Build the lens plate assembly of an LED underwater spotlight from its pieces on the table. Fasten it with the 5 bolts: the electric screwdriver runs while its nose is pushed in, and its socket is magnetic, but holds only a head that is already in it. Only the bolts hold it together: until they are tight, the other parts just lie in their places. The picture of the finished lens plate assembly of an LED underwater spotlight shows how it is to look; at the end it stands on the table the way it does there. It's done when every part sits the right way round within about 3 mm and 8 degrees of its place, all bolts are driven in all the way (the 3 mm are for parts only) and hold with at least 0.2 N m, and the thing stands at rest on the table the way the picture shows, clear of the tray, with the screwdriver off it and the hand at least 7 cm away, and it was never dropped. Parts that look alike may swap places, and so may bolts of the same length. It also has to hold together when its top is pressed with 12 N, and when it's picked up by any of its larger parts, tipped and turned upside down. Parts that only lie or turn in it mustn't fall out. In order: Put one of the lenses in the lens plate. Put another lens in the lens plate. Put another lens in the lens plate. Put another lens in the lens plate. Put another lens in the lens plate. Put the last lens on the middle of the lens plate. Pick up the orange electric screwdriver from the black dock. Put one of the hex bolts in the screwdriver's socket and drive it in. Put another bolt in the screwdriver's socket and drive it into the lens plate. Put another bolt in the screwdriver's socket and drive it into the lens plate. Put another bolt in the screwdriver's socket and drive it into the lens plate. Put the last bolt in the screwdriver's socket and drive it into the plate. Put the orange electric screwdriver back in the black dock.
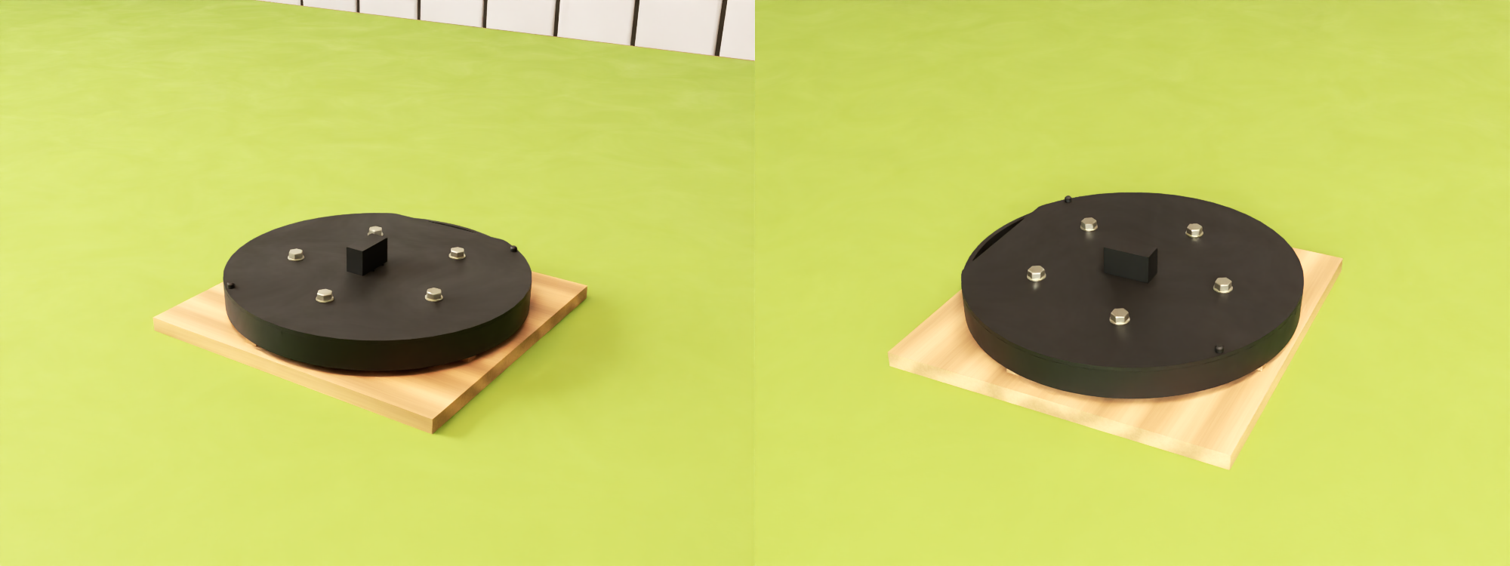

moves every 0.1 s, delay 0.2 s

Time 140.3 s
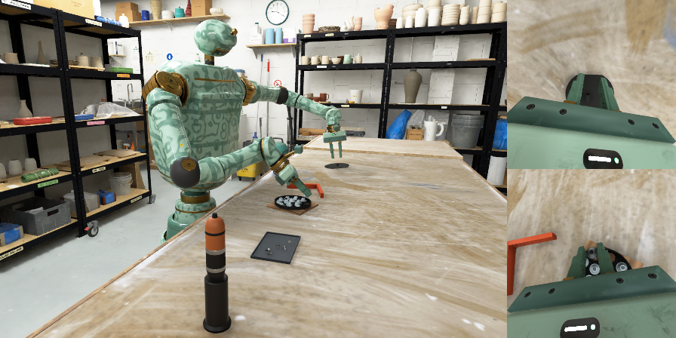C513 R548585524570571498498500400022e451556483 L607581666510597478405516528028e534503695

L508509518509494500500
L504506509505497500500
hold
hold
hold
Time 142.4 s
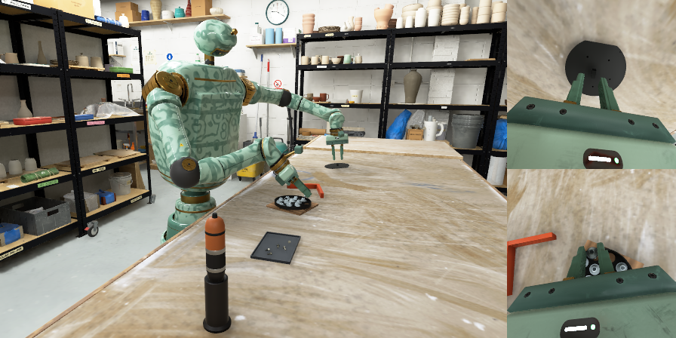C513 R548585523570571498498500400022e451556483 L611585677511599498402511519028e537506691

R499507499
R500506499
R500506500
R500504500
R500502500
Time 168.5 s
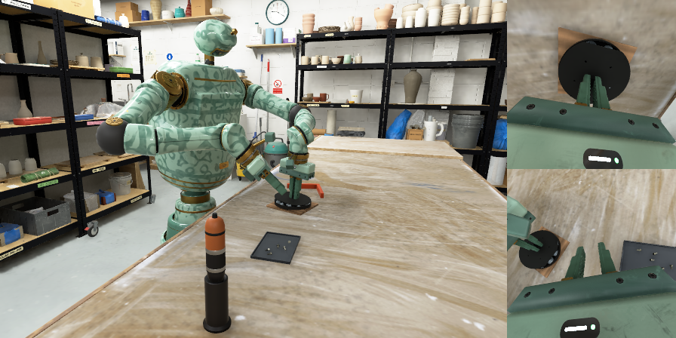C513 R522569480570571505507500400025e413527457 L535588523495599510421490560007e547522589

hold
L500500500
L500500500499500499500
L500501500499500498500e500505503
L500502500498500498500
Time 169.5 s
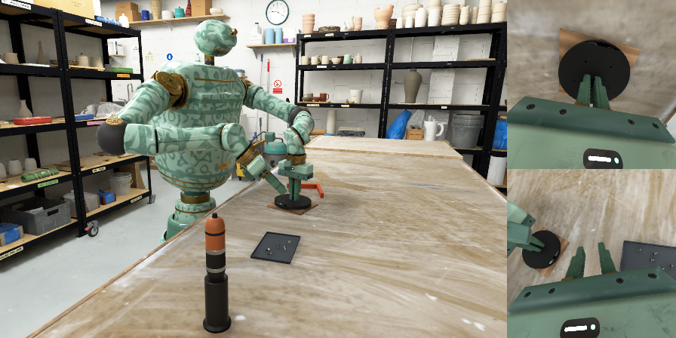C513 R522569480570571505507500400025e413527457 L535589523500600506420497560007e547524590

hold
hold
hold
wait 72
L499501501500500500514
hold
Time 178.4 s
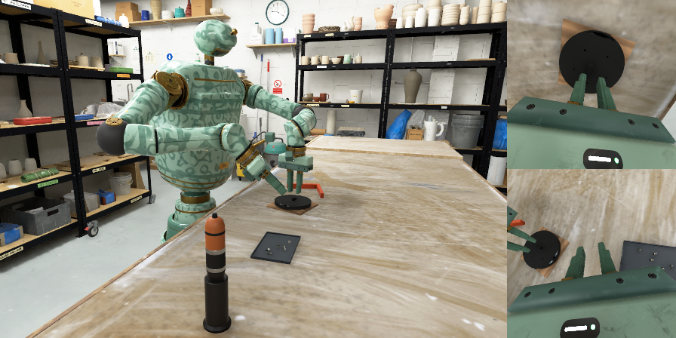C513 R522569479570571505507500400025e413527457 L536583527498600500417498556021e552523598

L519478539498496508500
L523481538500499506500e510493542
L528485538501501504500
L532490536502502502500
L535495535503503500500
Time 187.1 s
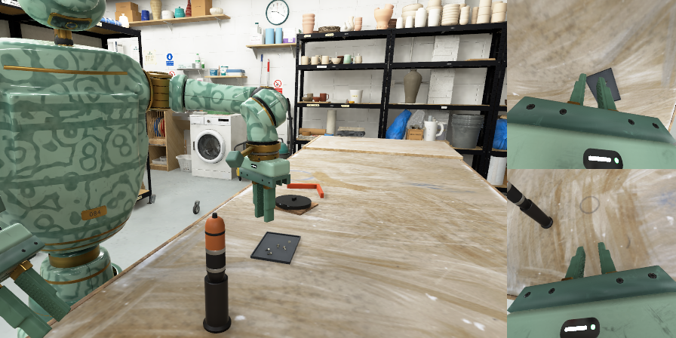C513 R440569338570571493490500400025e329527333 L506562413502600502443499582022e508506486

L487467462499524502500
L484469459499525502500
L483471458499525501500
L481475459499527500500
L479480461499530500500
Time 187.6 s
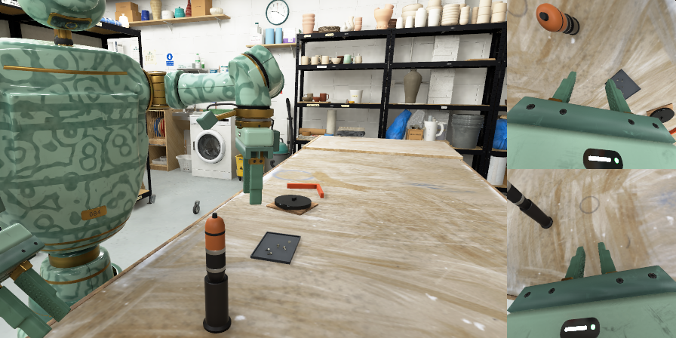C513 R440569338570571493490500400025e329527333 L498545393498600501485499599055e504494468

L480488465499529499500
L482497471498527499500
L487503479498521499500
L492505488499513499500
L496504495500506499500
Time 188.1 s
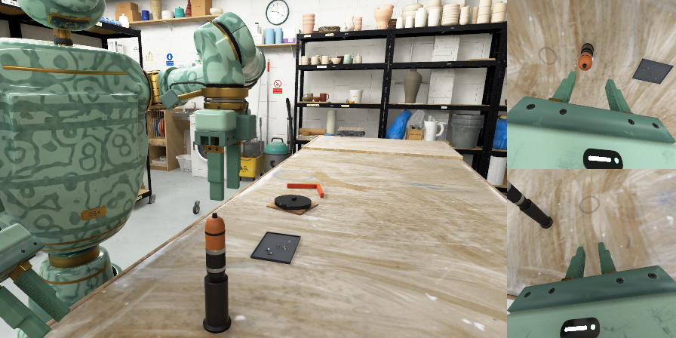C513 R440569338570571493490500400025e329527333 L488539375499600500535500594055e492487449

L499502499
hold
hold
hold
hold
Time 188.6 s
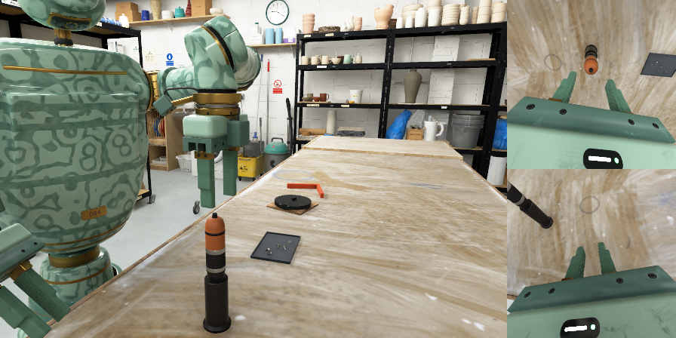C513 R440569338570571493490500400025e329527333 L487540373500600500542500591055e490487445

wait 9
L498501501
L497504501
L496511500e502511500
L495518500
L496525501
L498528501
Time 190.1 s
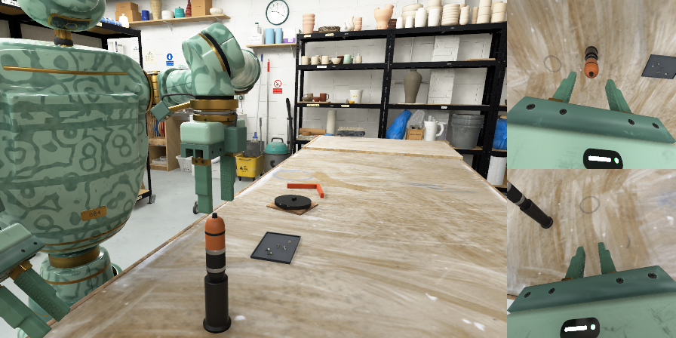C513 R440569338570571493490500400025e329527333 L485544373500600500542500591055e490489445

L499531501
L499532501
L500529500
L500523500
L500515501
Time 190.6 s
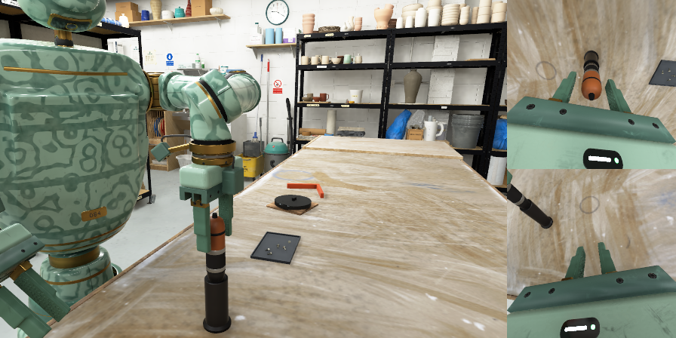C513 R440569338570571493490500400025e329527333 L485560373500600501542499591055e491499445

L499509501
L500503500
hold
hold
L500500501500501500460
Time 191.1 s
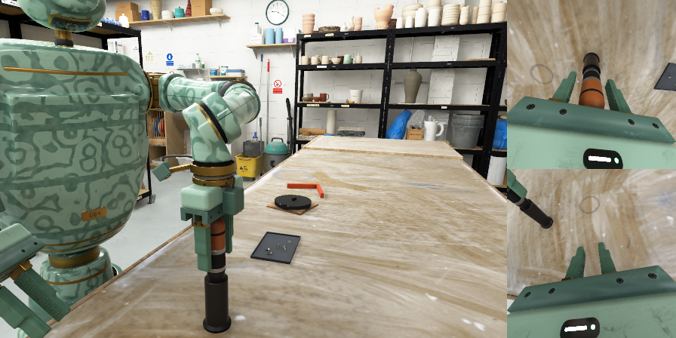C513 R440569338570571493490500400025e329527333 L485566373500600500542500591055e491503445

L500500501500501500460
L499499500500500500460
L499499500500500500490
L500499501500500500490
L500499501500500500490
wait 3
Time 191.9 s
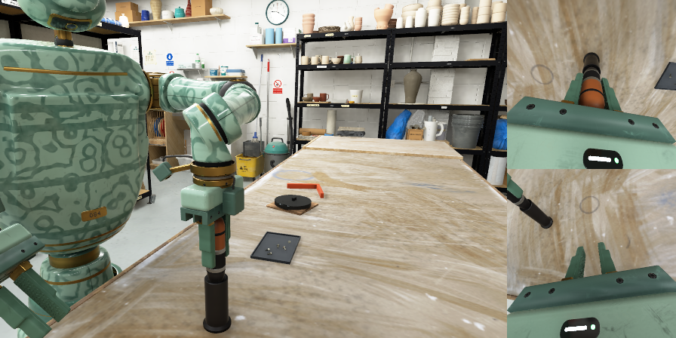C513 R440569338570571493490500400025e329527333 L485566373500600500543500590032e491503445

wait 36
L499496500
L499492500
L499485501
L499478501
L499471501
L499466500
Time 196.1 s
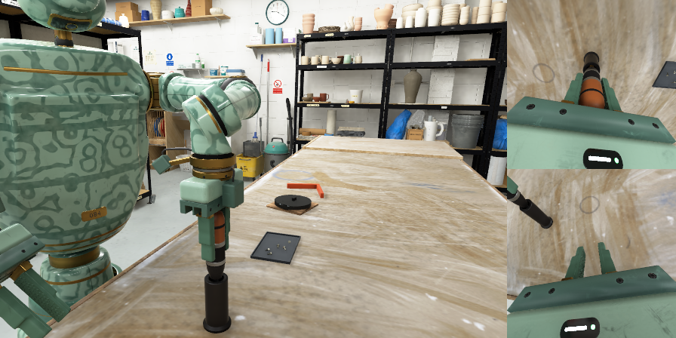C513 R440569338570571493490500400025e329527333 L485562373500600500543500590032e491501445

L499464501
L499464501e499483501
L499467501
L500472500
L500480500
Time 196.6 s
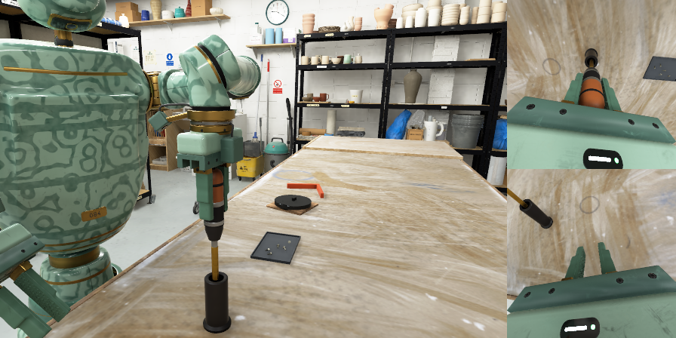C513 R440569338570571493490500400025e329527333 L484544373500600500543500590032e491492446

L500487500
L500493500
hold
hold
hold
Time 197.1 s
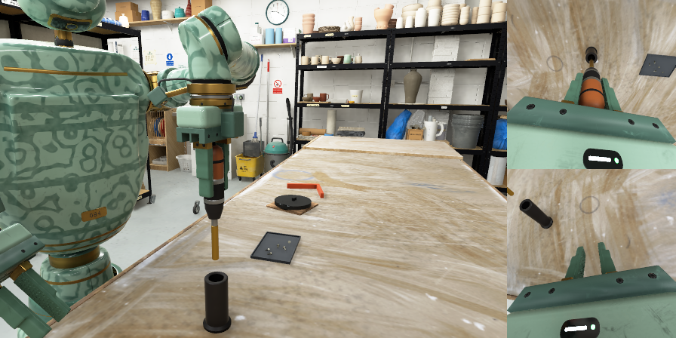C513 R440569338570571493490500400025e329527333 L485537373500600500543500590032e490486445

hold
B500501501
B498508507
L500498501 B494520517
B491531527
B488541536
B486548541
B484551544
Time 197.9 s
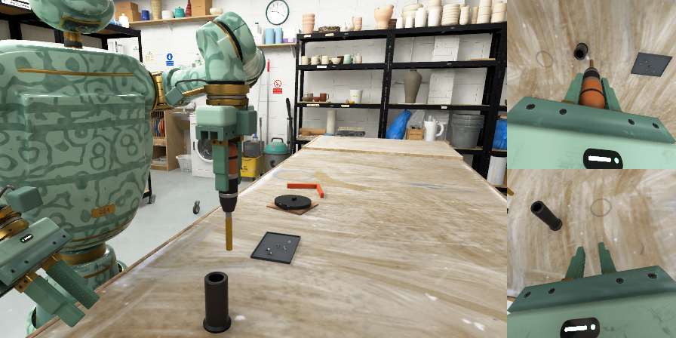C513 R449569348570571497495501400025e339527338 L492537385500600501539499592032e493486458

B484552545
B485549542
B487543537
L498499499500500500500 B490533529
B494522519
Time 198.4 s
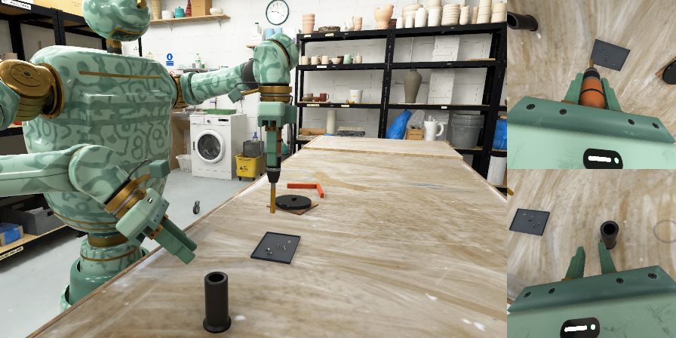C513 R476569387570571507510500401025e368527359 L513537430500600500524500597032e503486502

B498511509
B502510508
B506519517
B511533528
B514544537
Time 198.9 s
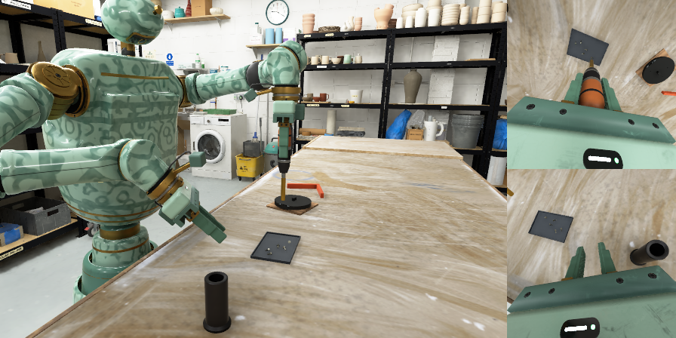C513 R486569403569571512517500401025e381527370 L519537449500600500517500599032e505486521

L502499503 B517553544
B517556547
B517557547
B516553544
B514544537
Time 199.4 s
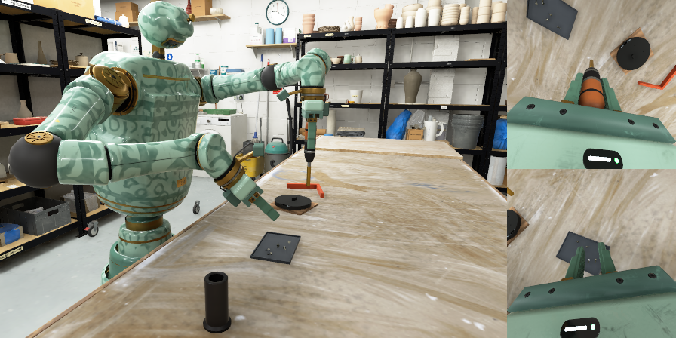C513 R515569437567571522531500405025e416527389 L542537486500600500503500600032e518486555

B511532527
B506518515
hold
hold
hold
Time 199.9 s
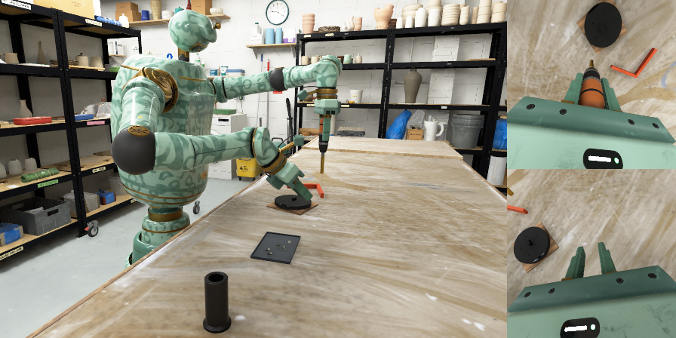C513 R537569468564571529541500409025e443527408 L558537521499600500492500600032e525486586

hold
hold
hold
hold
hold
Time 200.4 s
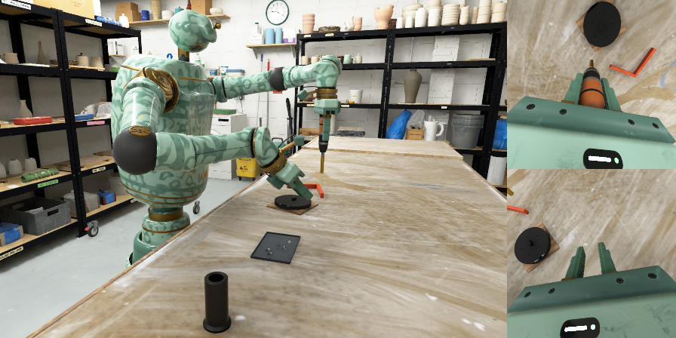C513 R537569468564571529542500409025e443527409 L558537521500600500492500600032e525486586

hold
hold
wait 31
R499498500 L499498501499500500500
R497496499500501503500 L500497502497498502500
R493494496499502507500 L501496504494495505500
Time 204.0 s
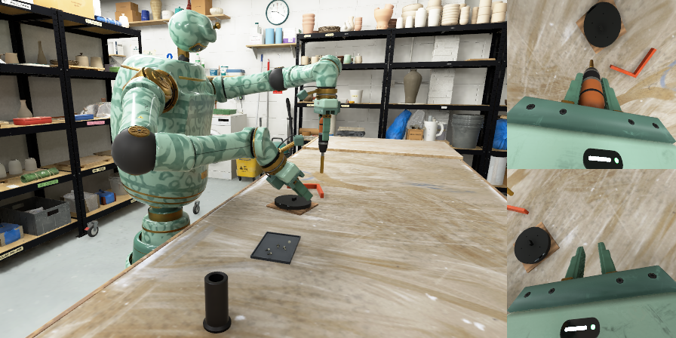C513 R536569468564571529542500409025e443527408 L557537521500600500492500600032e525486586

R486493491497504513500 L504497507489491510500
R478494485495506518495 L505498509483487516500
R469499480494506523500 L506501512480483521500
R462505475492505527495 L506504513479480524500
R460511472490502527500 L505508511480479525500
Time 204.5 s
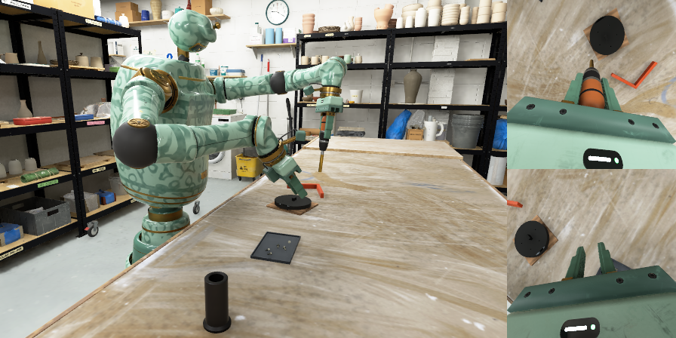C513 R531566464552582523536504407020e445523407 L559536523486598484478513597032e527491593

R461515471489500526495 L504510510481479527500
R467518475489498523500 L502511509484480529500
R475519480490497519500 L500513509485480530500
R484516488493497512500 L498514507487480531500
R492511494496498507500 L497515506489481532500
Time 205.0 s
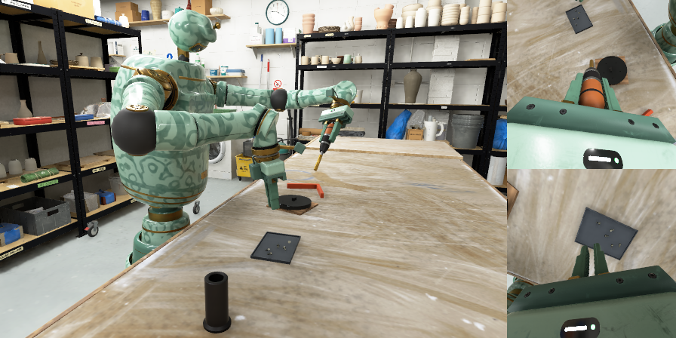C513 R512572451512599507531503405010e445517406 L562541529459570442436522573032e527509605

R496505498 L494515505490482533500
L493515504491483533500
L491514503492484534500
L489513502493485535500
L487513502494485536500
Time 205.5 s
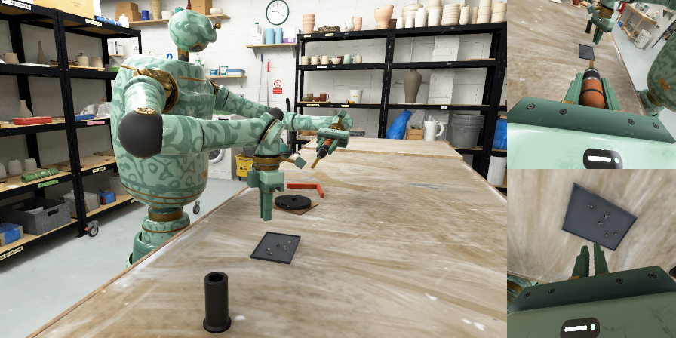C513 R507577447499600500534501406010e448518407 L560549532454529416411486544032e521529612

L487513502494486536500
R499500500 L486511501495487537500e466538514
L485510500496487537500
L484507500496488537500
L484506501496489537500
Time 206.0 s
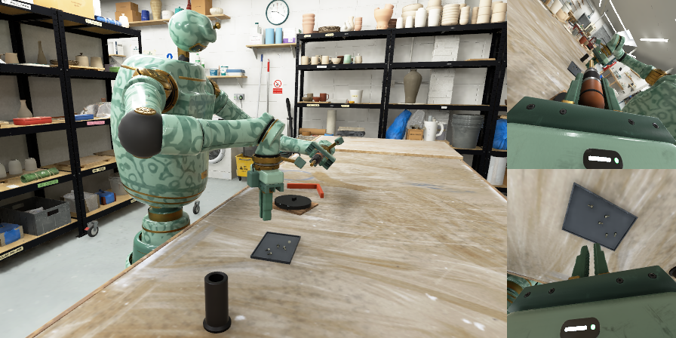C513 R507577447499600500534501406010e448518407 L554557533472494404429434525032e506549620

L483503500497489537500
L482501499497489537500
L483499500498490536500
L484499500498491536500
L485497499499491536500
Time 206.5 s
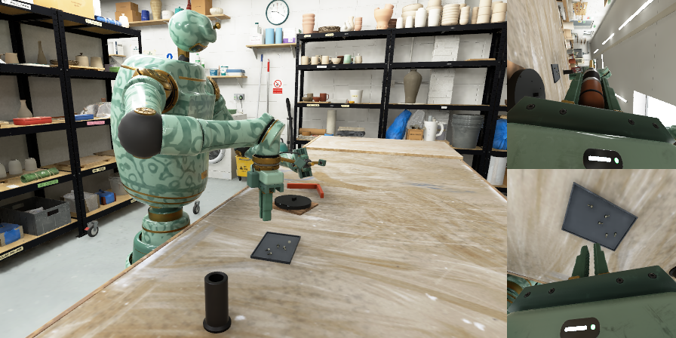C513 R507577447499600500534501406010e448518407 L546560533504480402483403519032e486561630

L485495499499491535500
L486493500500491532500
L488492499501492531500
L490491499501492531500
L491490500502491530500
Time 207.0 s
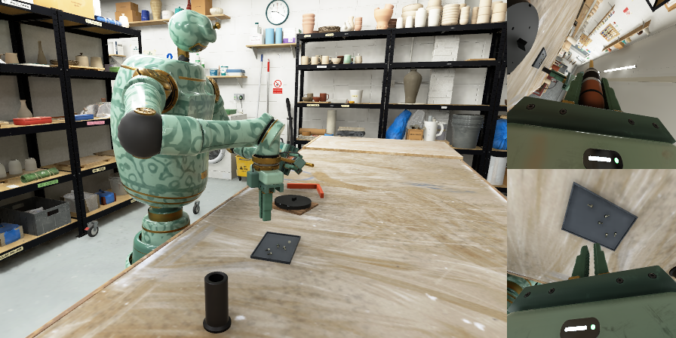C513 R507577447499600500534501406010e448518407 L538558533531491405541412522032e477558643

L492490501503491529500e531461513
L494490501503492528500
L495490500504493527500
L496488500505492526500
L496488499506492525500
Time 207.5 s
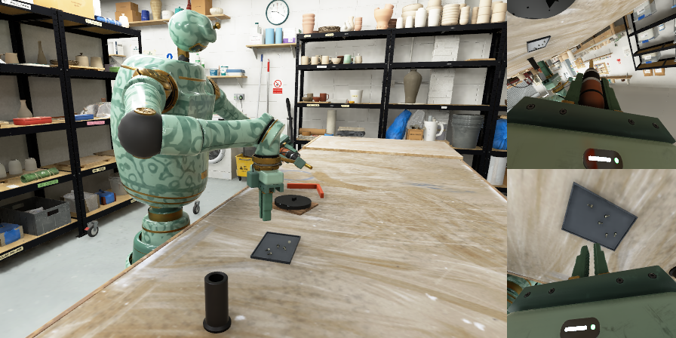C513 R507577447499600500534500406010e448518407 L533554533545517412578445529032e492539651

L497488499506493524500
L499488498507493523500
L500487498508492523500
L500487497509492523500e527469481
L502487496510492522500
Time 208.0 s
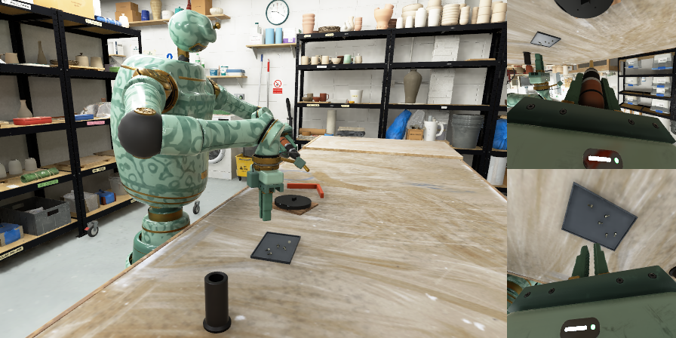C513 R507577447499600500534500406010e448518407 L532548532542547422591480537032e505526647

L503487496512492522500
L504487495514493522500
L505487494516493521500
L505486492519494520500
L505487490523495518500
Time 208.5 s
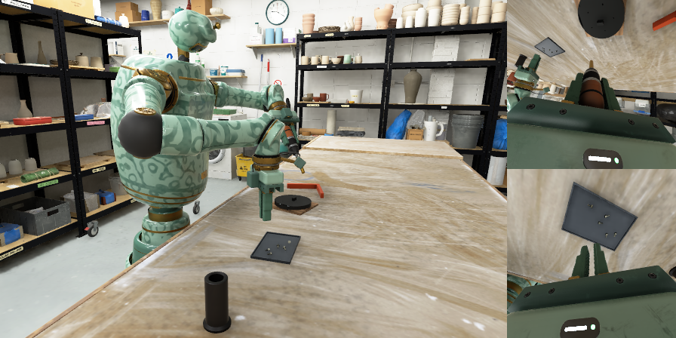C513 R507577447499600500534500406010e448518407 L533542531526577442587508549032e518508635

L505489487526497516500
L504491486526500511500
L502492487524502506500
L501494490517502502500
L500496493510502500500
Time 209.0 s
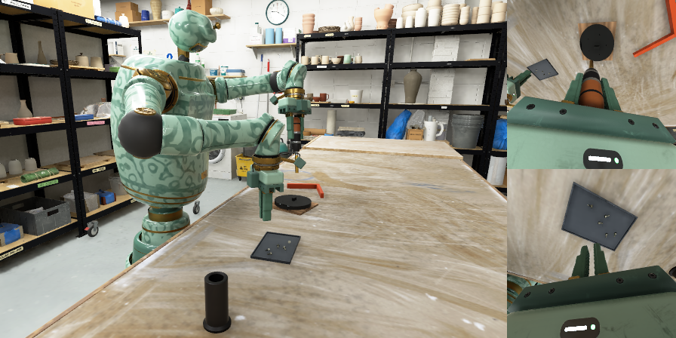C513 R507577447499600500534500406010e448518407 L535537526502598482580509559032e526487608

L500498497504502500500
hold
L499499500
hold
hold
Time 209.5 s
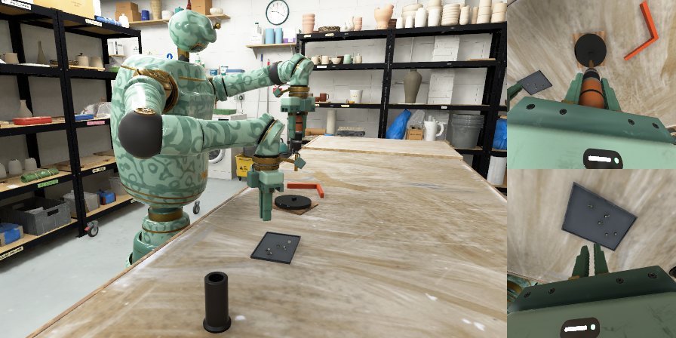C513 R507577447499600500534501406010e448518407 L535536523500600500582500557032e525480595

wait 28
R499497498500501500500
R498495495500504500500
R498499490500509500500
R498507485500513500500
R498517482500514500500
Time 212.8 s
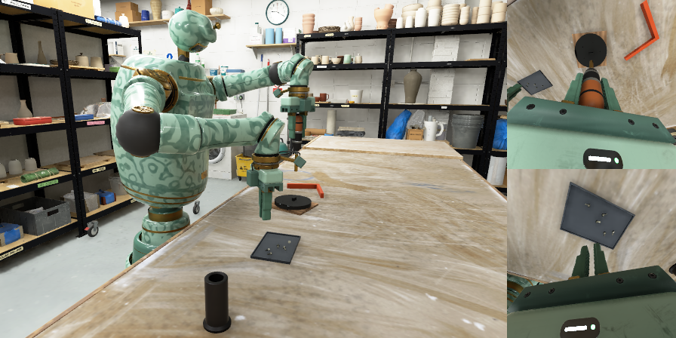C513 R507576446499600500530501405010e447518406 L535536523500600500582500557032e525481595

R498526483500514500500
R499525489500510500500
R499519494499506499500
R499510498
hold
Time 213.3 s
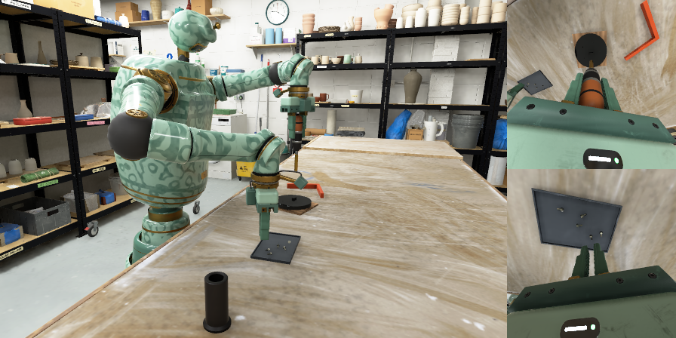C513 R506587438499600501508501400010e443519406 L535536523500600500582500557032e525481595

hold
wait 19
R499502500
R499505500
R499509500
R499512501500499500500
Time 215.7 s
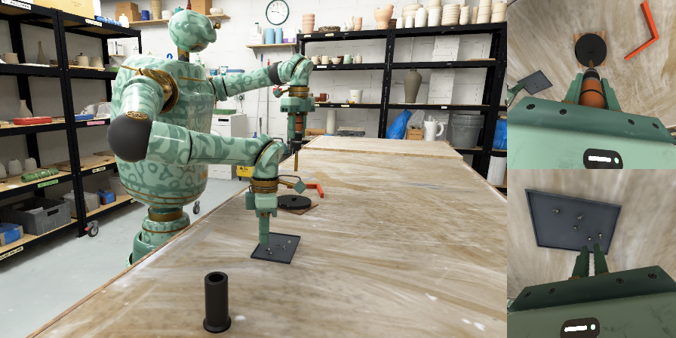C513 R506589438500600500507500400010e443520406 L535536523500600500582500557032e525481595

R499511501
R500508500
R500504500
R500502500
hold
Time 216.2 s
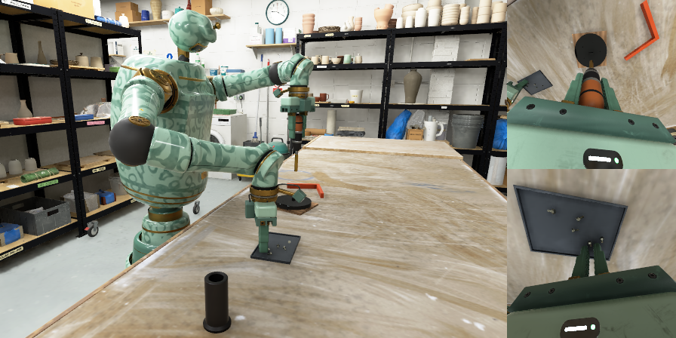C513 R506594438500600500508500400010e443522407 L535536523500600500582500557032e525481595

hold
hold
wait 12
R499500500500500500490
hold
hold
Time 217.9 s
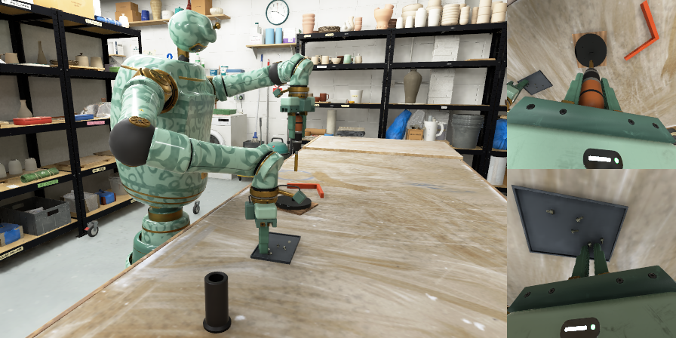C513 R506595438500600500508500400010e443523407 L535536523500600500582500557032e525481595

hold
hold
hold
hold
hold
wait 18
